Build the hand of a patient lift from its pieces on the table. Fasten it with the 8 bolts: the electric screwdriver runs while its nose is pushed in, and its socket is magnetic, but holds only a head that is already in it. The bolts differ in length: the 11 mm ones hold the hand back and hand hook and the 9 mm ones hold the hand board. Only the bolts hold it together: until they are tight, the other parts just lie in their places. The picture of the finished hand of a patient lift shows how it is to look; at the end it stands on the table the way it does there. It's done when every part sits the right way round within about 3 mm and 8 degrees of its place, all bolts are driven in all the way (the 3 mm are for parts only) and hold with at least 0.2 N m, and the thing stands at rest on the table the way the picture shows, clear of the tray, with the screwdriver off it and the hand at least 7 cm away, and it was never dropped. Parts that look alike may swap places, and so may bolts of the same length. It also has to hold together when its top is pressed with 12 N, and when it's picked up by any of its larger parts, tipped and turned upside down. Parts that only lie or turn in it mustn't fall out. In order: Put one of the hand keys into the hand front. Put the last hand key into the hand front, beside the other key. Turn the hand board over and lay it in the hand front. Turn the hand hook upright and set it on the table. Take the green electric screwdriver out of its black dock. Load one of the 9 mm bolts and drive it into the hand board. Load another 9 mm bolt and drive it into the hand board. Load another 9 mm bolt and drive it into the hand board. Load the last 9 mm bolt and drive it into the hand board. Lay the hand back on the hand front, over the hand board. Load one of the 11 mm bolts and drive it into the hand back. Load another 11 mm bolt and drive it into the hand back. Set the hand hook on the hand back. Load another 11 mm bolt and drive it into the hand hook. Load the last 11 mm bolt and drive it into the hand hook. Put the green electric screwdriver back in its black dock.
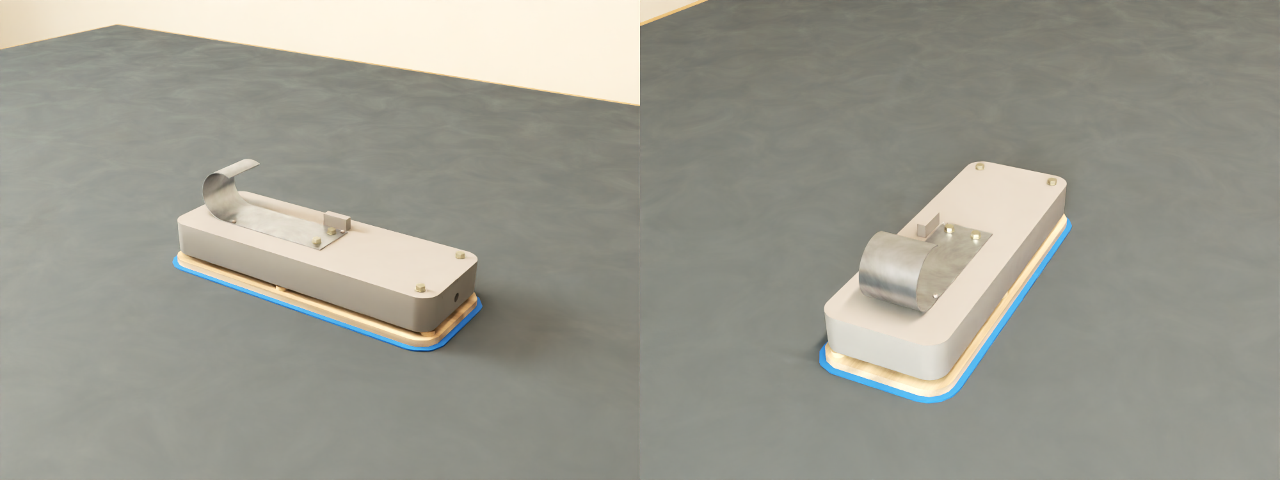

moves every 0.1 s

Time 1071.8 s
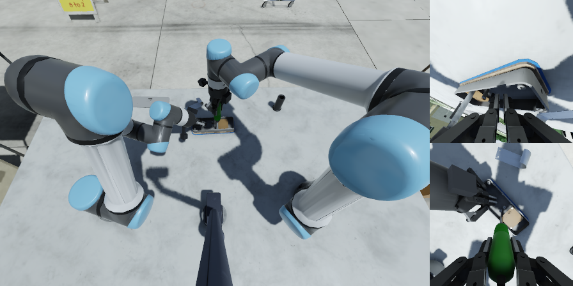C562 R502666380500600499565501576031 L485700385553579532422530555006

hold
R500499500
hold
hold
hold
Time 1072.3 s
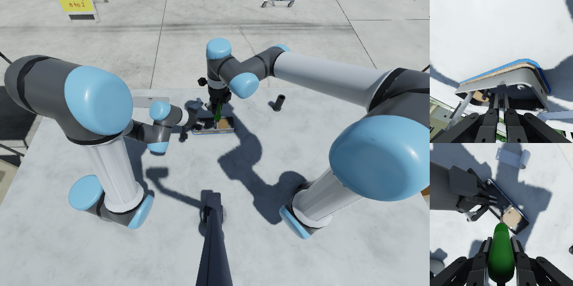C562 R502665380500600499565500576031 L485700385553579532422530555006

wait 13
L500503500
R501502501 L500505500
R501501501 L500506500
R501500500 L501505500
R500499500
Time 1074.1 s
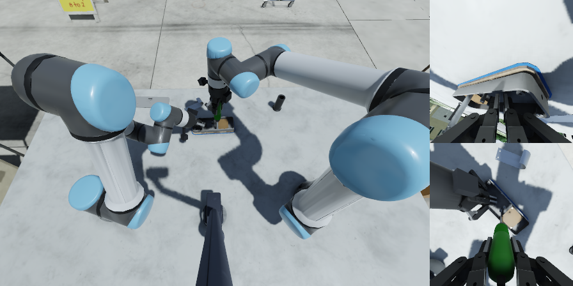C562 R502665380500600499565501576031 L485702385553579532422530555006

R500497500
R500492501
R500486501 L500501500
R499481501 L500493500
R499479500 L499482500
